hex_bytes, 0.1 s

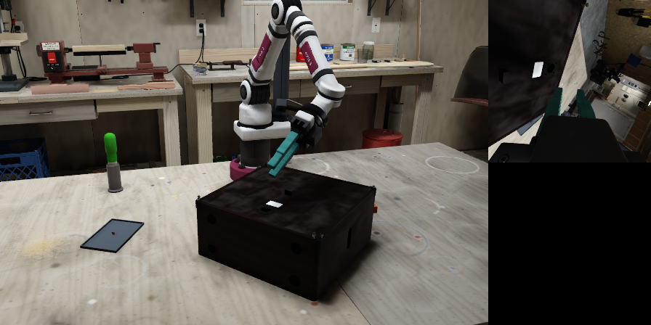R 64 333 884, -58 54 -62, -14 -81 -57, 23. Camera 553, 0 34 94, 100 0 0

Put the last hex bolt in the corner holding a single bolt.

74B84588A8837679B1B18
